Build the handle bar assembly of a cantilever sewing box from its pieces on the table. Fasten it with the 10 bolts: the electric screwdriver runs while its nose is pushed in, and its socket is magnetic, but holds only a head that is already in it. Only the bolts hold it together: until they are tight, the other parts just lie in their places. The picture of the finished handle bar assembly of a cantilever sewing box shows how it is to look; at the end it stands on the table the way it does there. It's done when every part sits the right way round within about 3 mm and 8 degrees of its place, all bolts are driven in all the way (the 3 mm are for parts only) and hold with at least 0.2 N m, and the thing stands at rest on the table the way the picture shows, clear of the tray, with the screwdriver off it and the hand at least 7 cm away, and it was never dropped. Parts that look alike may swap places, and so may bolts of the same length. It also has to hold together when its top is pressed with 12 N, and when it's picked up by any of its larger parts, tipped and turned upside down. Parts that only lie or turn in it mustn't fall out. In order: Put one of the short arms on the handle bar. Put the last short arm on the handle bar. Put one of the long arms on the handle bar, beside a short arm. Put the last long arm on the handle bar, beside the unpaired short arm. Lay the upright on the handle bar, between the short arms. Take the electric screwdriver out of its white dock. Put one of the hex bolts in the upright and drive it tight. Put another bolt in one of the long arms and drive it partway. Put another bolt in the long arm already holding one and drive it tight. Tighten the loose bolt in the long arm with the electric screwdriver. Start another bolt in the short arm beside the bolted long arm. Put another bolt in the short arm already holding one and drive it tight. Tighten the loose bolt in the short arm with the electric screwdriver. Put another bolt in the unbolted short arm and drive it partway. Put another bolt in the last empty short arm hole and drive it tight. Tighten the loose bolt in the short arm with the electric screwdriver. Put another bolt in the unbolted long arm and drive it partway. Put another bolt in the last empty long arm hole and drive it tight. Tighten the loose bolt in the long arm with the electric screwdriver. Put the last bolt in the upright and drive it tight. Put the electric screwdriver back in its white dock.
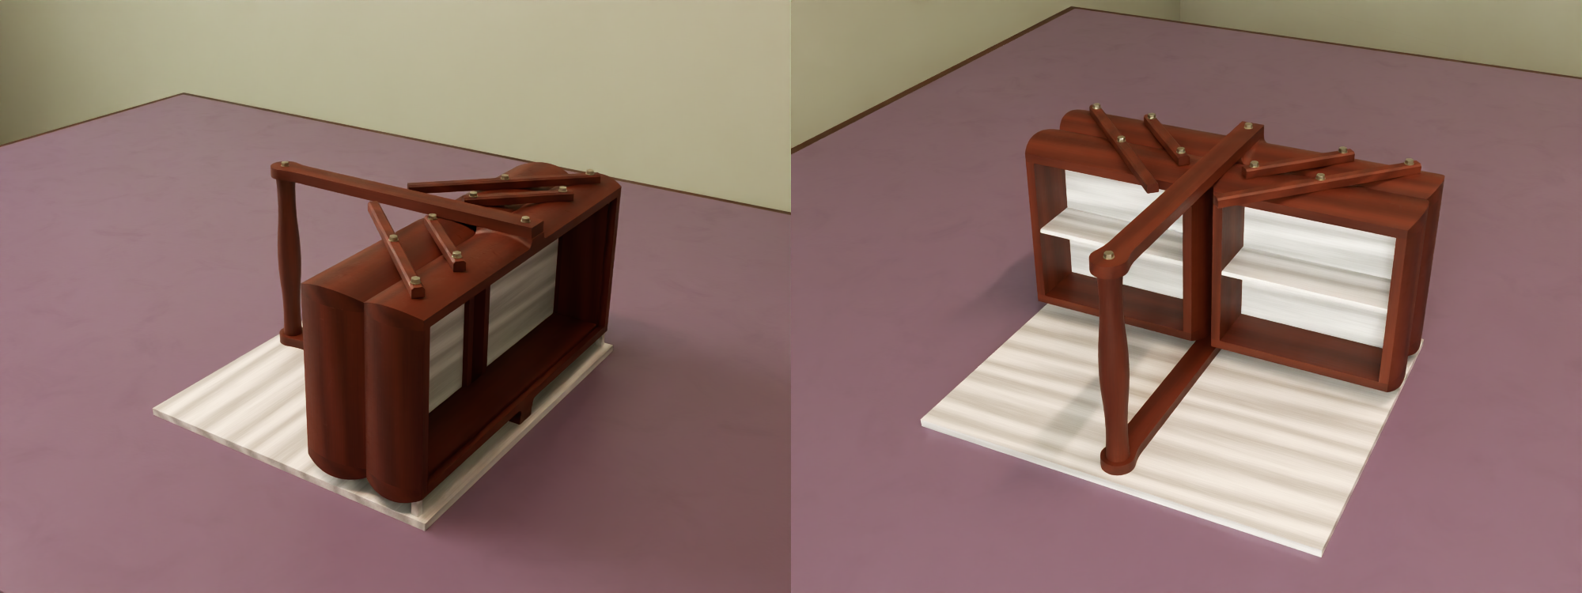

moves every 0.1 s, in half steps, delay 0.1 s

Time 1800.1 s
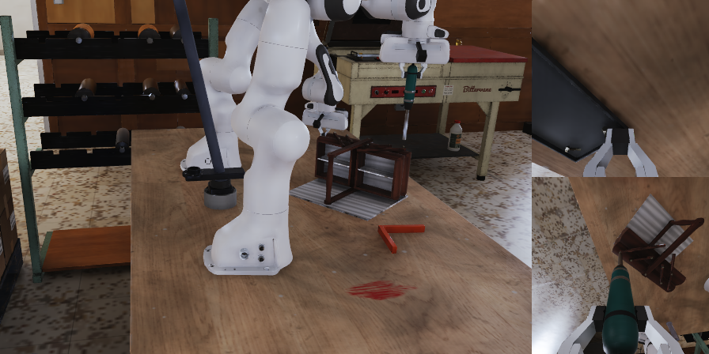C520 R613570670500600500400500504030e530509583 L569665836500600499411500546000e513532778

hold
L500500500
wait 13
L502498500
L505498497
L509498496
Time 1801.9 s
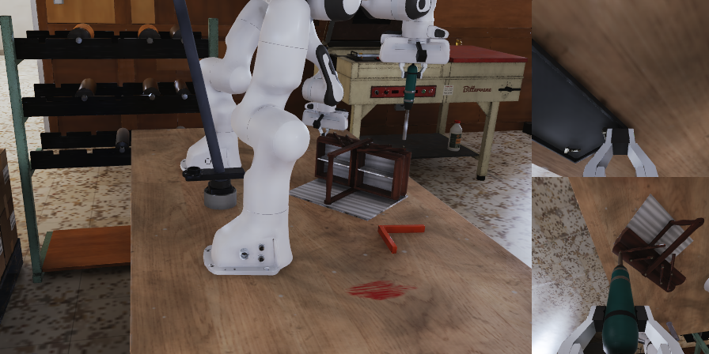C520 R613570670500600500400500504030e530509583 L569666836500600499411500546000e513532778

L512500495
L512502495
L510502492
L508496494
